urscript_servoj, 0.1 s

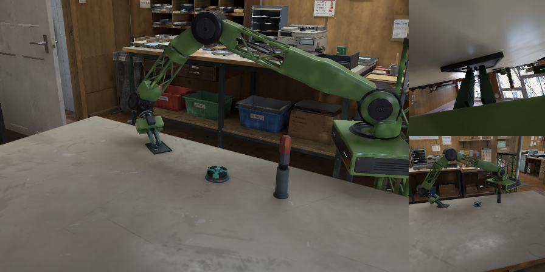R joints 10 65 77 35 85 26, 895 -13 10, -46 68 -57, -83 -56 0, 12. Torso joints 607. Base. Camera 509 1395 599, 13 -93 -35, -99 -13 0
servoj([0.1817, 1.1272, 1.3504, 0.6176, 1.4809, 0.4561])
rq_move(225)
set_torso([0.607])
set_base([0.000, 0.000, 0.0000])

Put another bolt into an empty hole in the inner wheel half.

servoj([0.1817, 1.1281, 1.3516, 0.6179, 1.4767, 0.4602])
set_base([0.000, 0.000, -0.0001])
